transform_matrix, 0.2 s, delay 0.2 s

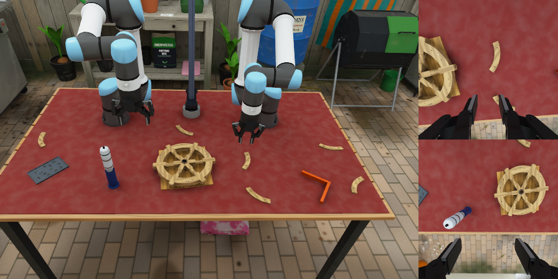R 524 -200 338, 0 -1 -100, 0 100 -1, 85. L 457 240 201, 0 0 -100, 10 100 -1, 37. Camera 1388 25 1001, -76 5 -65, 3 100 4
right matrix: -1.000 0.000 0.001 0.524 0.000 1.000 -0.009 -0.200 -0.001 -0.009 -1.000 0.338; gripper: 0.085
left matrix: -0.995 0.099 -0.002 0.457 0.099 0.995 -0.005 0.240 0.001 -0.005 -1.000 0.201; gripper: 0.037

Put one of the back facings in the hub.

right matrix: -1.000 0.000 0.002 0.524 0.000 1.000 -0.011 -0.200 -0.002 -0.011 -1.000 0.339
left matrix: -0.985 0.172 0.001 0.411 0.172 0.985 0.001 0.270 -0.001 0.001 -1.000 0.121
